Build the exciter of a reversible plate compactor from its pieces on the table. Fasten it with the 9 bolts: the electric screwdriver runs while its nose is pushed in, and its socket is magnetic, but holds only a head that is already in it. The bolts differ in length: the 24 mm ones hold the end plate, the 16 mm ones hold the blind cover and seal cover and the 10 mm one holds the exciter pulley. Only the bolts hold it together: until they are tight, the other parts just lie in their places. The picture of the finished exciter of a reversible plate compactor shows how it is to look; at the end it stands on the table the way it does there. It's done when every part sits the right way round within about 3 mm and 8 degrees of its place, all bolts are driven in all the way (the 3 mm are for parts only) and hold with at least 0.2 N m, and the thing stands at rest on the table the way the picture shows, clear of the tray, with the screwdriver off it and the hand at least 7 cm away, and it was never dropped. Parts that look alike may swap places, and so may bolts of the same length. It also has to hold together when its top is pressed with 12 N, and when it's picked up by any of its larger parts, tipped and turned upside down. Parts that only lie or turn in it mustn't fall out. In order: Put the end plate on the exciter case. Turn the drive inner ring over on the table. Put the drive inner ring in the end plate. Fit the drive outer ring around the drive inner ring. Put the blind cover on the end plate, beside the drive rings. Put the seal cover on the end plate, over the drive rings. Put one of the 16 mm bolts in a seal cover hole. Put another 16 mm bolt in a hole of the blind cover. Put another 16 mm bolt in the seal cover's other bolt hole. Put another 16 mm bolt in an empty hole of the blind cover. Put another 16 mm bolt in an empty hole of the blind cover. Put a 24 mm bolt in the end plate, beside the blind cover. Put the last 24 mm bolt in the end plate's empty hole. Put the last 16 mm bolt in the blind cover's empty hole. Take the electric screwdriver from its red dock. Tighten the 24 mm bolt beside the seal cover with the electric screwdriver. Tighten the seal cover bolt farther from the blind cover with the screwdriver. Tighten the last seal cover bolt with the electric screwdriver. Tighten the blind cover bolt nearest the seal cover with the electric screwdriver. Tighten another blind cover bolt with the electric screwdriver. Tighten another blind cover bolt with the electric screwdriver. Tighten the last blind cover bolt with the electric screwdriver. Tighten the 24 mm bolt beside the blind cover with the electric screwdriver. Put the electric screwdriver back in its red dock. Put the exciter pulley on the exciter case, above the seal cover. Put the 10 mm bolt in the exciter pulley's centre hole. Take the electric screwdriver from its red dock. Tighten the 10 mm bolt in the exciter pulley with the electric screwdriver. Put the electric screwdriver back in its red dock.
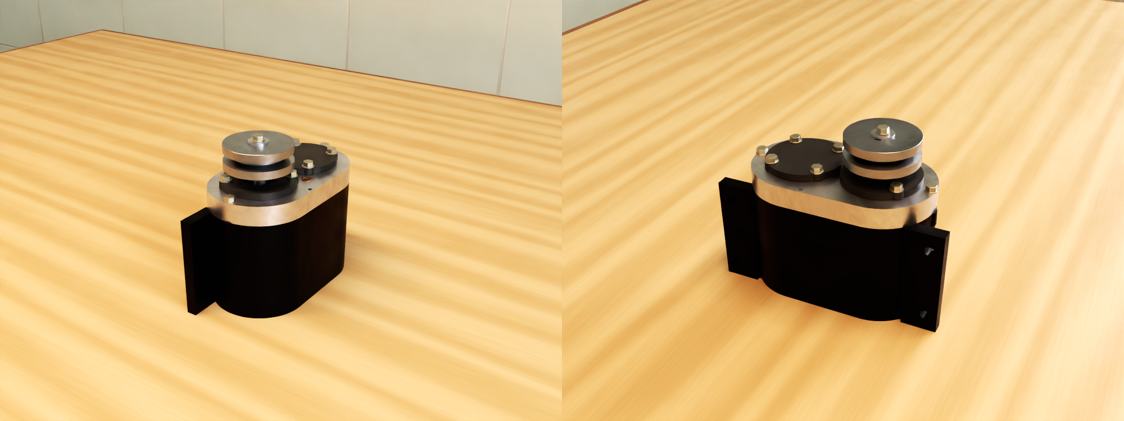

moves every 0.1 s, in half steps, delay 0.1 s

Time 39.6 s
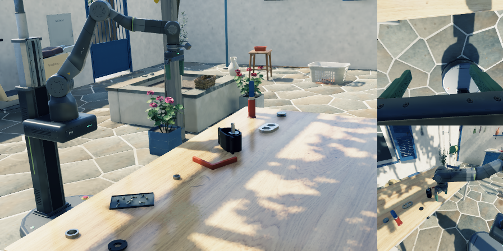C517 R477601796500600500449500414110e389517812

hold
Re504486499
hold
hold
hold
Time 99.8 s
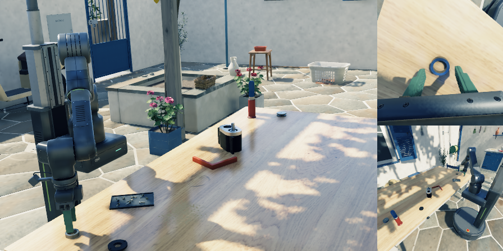C517 R402663546501600500488500599055e404539613

R499524502
R498526501
R500518500
hold
hold
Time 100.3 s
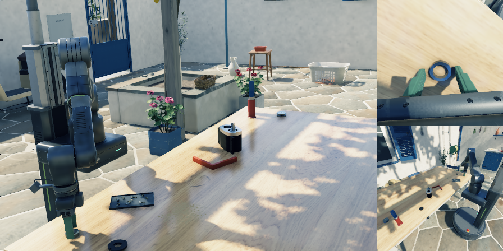C517 R402668545500600500488500599055e404543610

R499498502
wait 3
R501498502501500502460
R501498502501500502460
R501498502500500500460
R499498502499500498460
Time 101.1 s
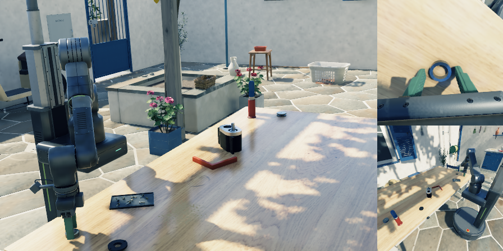C517 R402668545500600500488500599051e404543610

R499498502500500500490
R499498502498500501490
R501498502498500501490
hold
hold
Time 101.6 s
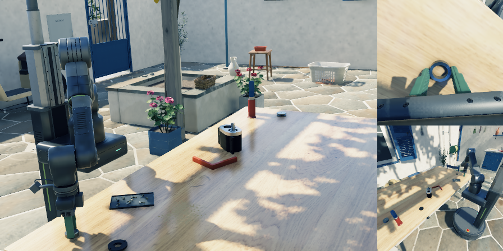C517 R402668545500600500488500599040e404543610

hold
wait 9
R501488502
R501472504
R505458511
R512450522
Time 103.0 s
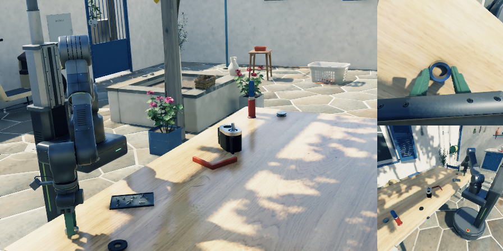C517 R403663546500600500488500599040e404539613

R527454538500496500500
R545462556500494500500
R556468569502494499500
R561470577502492499500
R560470581500492500500
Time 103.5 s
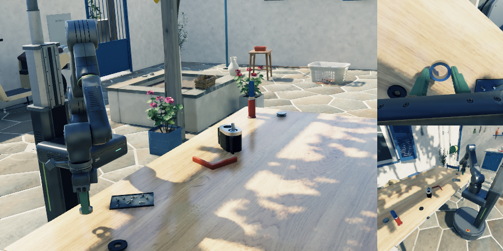C517 R415654561500600500483500599040e410527625

R560472581500492500500
R562472581500494500500
R564474580502494499500
R566474581502492499500
R565476584500492500500
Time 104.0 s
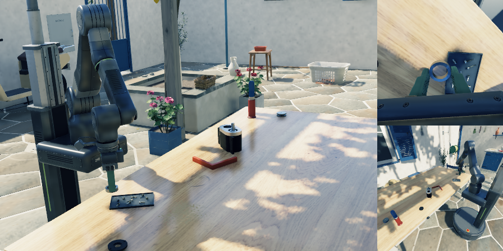C517 R430647580500600500477500597040e417518637

R565478584500492500500
R564478582499492498500
R566478581499492498500
R565476584502492499500
R565478584502492499500
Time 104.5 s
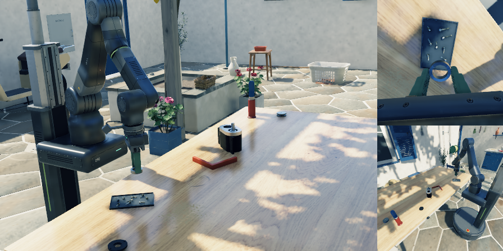C517 R448642602500600499470501595040e423511653

R564480580500494500500
R564482580500494500500
R564482580502492499500
R564484580502492499500
R564486582502492499500
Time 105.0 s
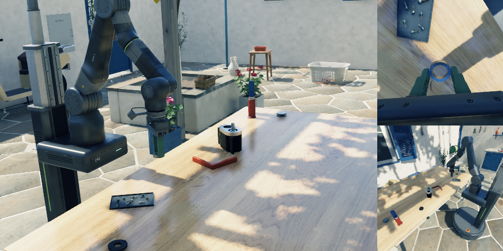C517 R466637624499600500463500593040e428507668

R565484584499492498500
R565484584499492498500
R564486582502492499500
R561486579502492499500
R561486579500492500500
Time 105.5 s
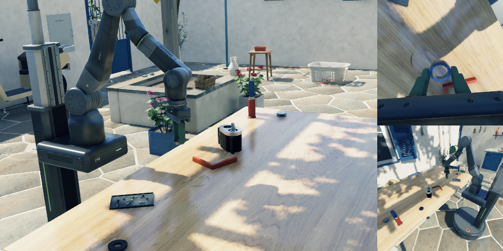C517 R484633646499600500457500590040e433506681

R563486578500492500500
R565488579502494499500
R565486579501494498500
R564488582501492498500
R562492582500492500500
